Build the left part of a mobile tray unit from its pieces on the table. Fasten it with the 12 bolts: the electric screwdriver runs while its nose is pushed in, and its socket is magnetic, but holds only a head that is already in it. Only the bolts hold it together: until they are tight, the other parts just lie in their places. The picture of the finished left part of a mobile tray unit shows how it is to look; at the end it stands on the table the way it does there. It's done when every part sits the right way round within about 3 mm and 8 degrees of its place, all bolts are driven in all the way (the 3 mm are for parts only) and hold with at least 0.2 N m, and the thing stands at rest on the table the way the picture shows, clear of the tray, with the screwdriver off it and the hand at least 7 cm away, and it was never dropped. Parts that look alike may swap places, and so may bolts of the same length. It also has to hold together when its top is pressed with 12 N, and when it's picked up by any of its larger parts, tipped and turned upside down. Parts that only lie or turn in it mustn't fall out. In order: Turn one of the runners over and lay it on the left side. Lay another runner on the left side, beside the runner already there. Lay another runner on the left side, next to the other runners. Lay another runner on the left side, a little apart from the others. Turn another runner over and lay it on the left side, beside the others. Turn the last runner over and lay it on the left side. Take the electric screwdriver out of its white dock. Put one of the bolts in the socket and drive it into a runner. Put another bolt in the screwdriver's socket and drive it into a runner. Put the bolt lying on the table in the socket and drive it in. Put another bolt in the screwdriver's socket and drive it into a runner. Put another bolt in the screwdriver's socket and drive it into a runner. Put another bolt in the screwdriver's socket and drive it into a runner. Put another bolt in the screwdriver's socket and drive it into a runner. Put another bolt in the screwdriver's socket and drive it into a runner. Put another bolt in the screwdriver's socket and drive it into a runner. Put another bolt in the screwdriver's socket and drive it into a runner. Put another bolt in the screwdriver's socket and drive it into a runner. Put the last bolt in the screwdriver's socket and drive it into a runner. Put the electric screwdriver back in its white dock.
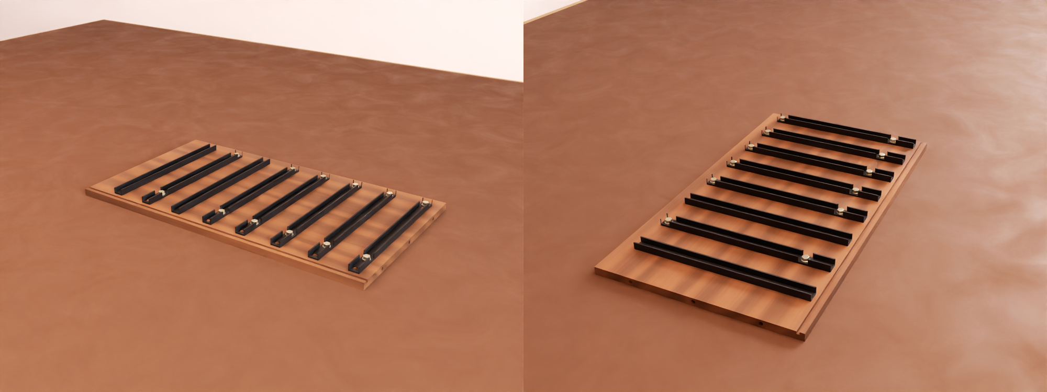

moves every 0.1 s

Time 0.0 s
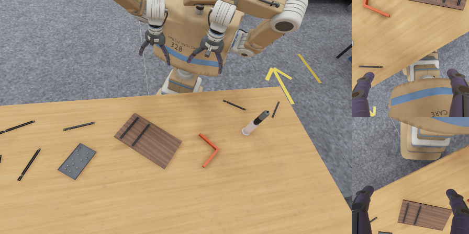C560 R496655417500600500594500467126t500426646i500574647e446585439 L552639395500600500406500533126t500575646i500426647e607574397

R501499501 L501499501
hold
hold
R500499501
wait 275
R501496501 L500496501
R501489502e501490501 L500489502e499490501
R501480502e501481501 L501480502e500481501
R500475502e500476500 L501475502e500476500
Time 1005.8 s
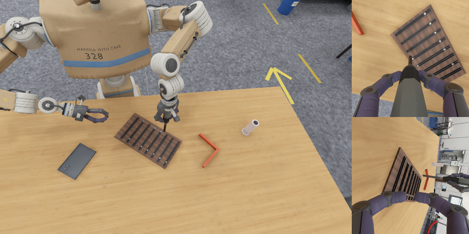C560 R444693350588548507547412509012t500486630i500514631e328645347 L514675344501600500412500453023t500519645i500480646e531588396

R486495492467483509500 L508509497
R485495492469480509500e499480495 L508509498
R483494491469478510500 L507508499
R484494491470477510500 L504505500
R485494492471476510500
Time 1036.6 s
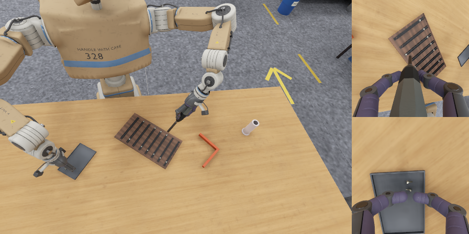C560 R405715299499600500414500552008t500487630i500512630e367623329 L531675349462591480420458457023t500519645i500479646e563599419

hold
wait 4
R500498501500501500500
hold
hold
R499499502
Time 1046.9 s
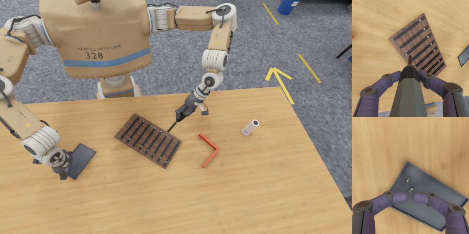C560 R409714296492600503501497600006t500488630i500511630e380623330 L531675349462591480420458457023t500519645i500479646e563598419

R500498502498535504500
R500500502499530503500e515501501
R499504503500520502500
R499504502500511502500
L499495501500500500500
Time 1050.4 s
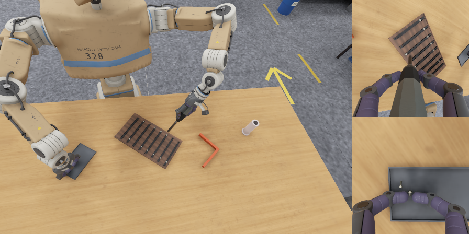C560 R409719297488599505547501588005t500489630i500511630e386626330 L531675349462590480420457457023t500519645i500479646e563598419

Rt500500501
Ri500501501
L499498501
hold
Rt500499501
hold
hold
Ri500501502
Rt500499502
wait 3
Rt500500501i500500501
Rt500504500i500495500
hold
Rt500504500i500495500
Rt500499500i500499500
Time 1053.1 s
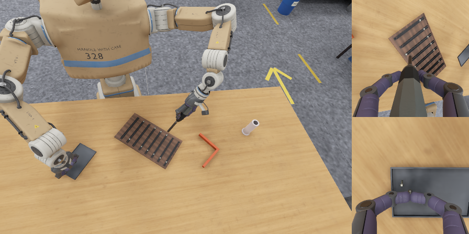C560 R409716297488599505547501588000t500493629i500506630e384624330 L531675349462591480420457457023t500519645i500479646e563599419

hold
hold
hold
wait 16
R499494502500500499500 L494496502501499499500
R500485502501501499500 L485492504502497497500
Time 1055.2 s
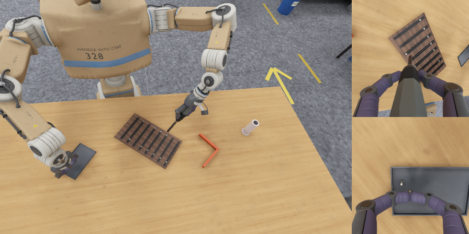C560 R409714297489599505547501588000t500493629i500506630e384624330 L530675349463591481421459456023t500519645i500479646e562598419

R504479505502506496500e499486501 L472486507503496495500
R511481514504515492500 L461482509505495494500
R517485521506524488500e479492499 L452480511506493492500
R520490524508529485500 L449482514507492491500
R522490525510531484500 L448482515506493491500e462480480
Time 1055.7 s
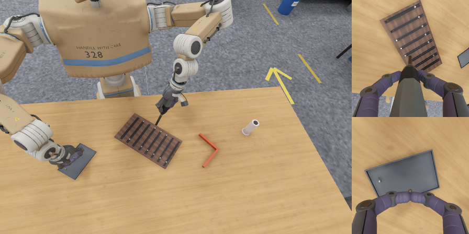C560 R418706305510598515573483566000t500493629i500506630e375618329 L508667354477596487422474443023t500519645i500479646e553588412

R523491526512531484500e464514501 L447484514506493492500
R523491526515531484500 L446485513506492492500
R523490525517529485500 L446486511506492491500
R524493525520528486500 L446490512506492491500
R523495524521527486500 L448492513505493492500
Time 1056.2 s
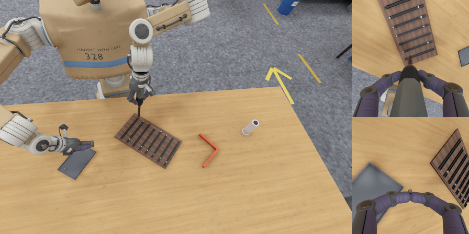C560 R431702318544585528587451511000t500493629i500506630e358628330 L480661359494600496428493431023t500519645i500479646e527580401

R524496526523527487500 L455494513504494493500
R523497527525525488500 L468496511503495495500
R526499528527524488500 L480496508502497497500
R526500527527522488500 L492497504
R526499526528521488500
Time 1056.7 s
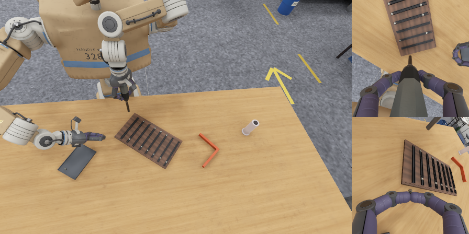C560 R443701332572559536569446452000t500493629i500506630e347644336 L467660362501600500432501427023t500519645i500480646e509578397

R526499526530519488500
R525499526531517489500
R525501527533514489500
R526501528533511489500
R527501527533510489500
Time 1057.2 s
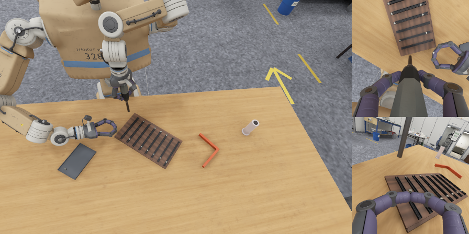C560 R456701345588524540545477414000t500493629i500506630e346663345 L467660362501600500432500427023t500519645i500480646e509578397

R526500525529509490500
R523498524522507493500
R521496522514505495500
R519495520507503497500
R517495518503501499500
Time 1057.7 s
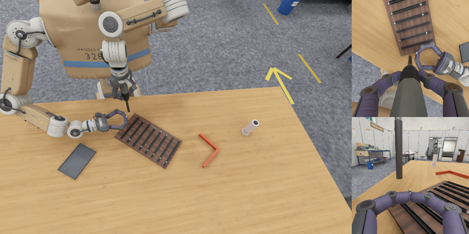C560 R467699357593505536536501407000t500493629i500506630e351677354 L468660362501600500432500427023t500519645i500480646e509578397

R515495515
R511496511
R505498506
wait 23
Lt500477490
hold
hold
hold
hold
hold
hold
hold
hold
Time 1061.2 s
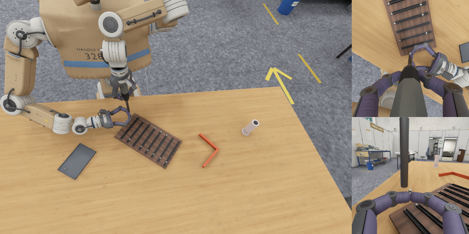C560 R470698360593505536536502407000t500493629i500506630e353679356 L468660362501600500432500427023t500519645i500479646e509578397

R500498503
R499496504
R498495505
R497494505
R497495505
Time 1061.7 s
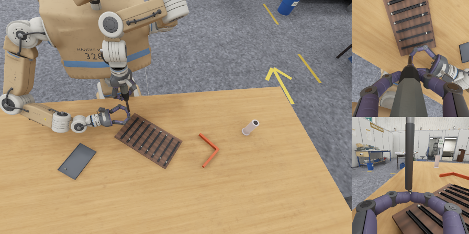C560 R469697362593505536536502407000t500493629i500506630e352679356 L468660362501600500432500427023t500519645i500479646e509578397

R499496503
hold
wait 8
R500498501
R499498501
hold
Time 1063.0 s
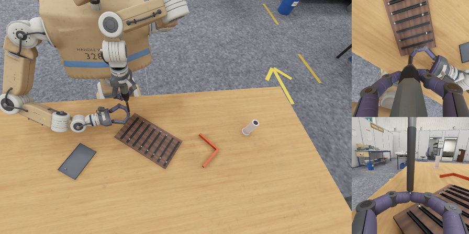C560 R469696362593505536536502407000t500493629i500506630e351679356 L468660362501600500432500427023t500519645i500479646e509578397

R500498502
R500497502
hold
R500498502
hold
hold
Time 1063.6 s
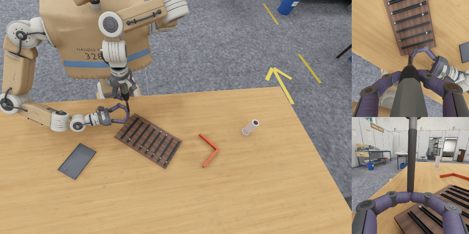C560 R468696362593505536536502407000t500493629i500506630e350679356 L468660362501600500432501427023t500519645i500479646e509578397

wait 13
R500499501t500502499i500496498
Rt500501499i500499499
Rt500499500i500501500
Rt500496500i500503500
Rt500494500i500505500
Rt500495500i500507500
Rt500497500
hold
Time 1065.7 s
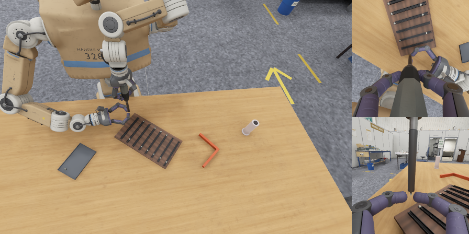C560 R468696362593505536536502407010t500487629i500513630e350679356 L468660362501600500432500427023t500519645i500479646e509578397

hold
hold
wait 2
R499499501 L502498501
R493500498499500500500 L507495499
R486500495496500500500i500499500 L515493495i500534484
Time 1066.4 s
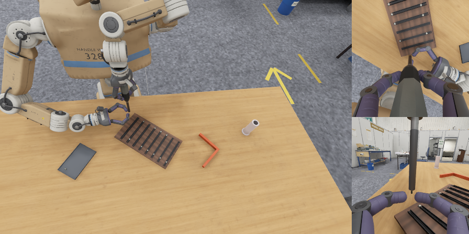C560 R467696362593505536536501407011t500486629i500514630e349678356 L469660361501600500432500427023t500519645i500479646e510578397

R483499492487498499500t500502500i500497499e488485492 L528498488
R483498489477497499500t500504498i500494497 L540506481
R484497485467496499500 L548511477
R484498484462495499500t500503499 L549511477t500477489i500534483
R483497484459494499500t500502500i500498500 L548510479
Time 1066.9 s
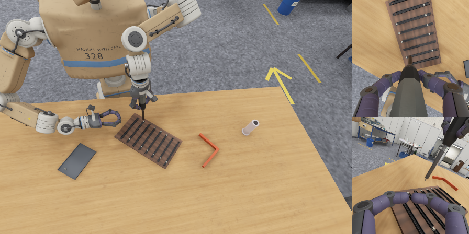C560 R458696354592518536540459418002t500490628i500509628e342669351 L489663352501600500432500427023t500519645i500479646e520581397

R483496485459493500500i500498500 L548510480e515507499
R484496484459491500500t500498502i500503503 L549511480
R485498484460488500500t500497502 L548512480
R485497484460486501500 L542511482499499499500
R484497484460485501500i500501501 L535509484
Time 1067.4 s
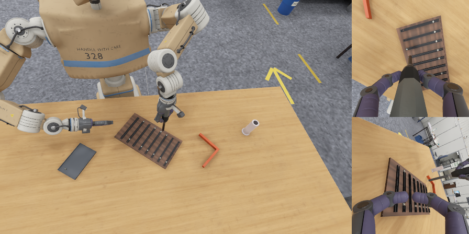C560 R450696345587539531547416474005t500489630i500511630e338657346 L514670342501600500432501426023t500519645i500480646e527586396

R483495485462484501500 L524507490e505514493
R482495485462484502500 L516508495
R482495485463482502500 L512510498
R482496484465479503500 L511511499
R483497484466477504500e505477489 L510511499
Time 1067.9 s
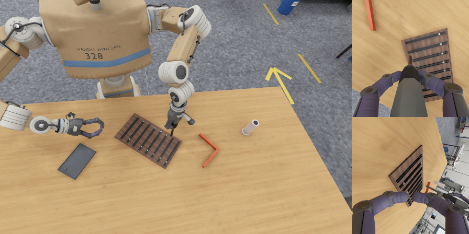C560 R440695336578558524543423547006t500488630i500511631e335646342 L523676338501600500433501426023t500519645i500480646e530591393

R485498483466476505500 L508509498
R485499484467475505500 L505505499
R485500484468474505500
R485500484468472505500
R485501486470471506500
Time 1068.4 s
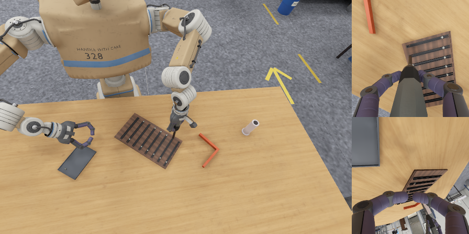C560 R432696326565574517511468594006t500488630i500511631e338636339 L525679337501600500433501426023t500519645i500480646e531593392

R484503486471470507500
R484504485472470507500
R484505485473469507500
R485505486474469508500
R485504486476467509500
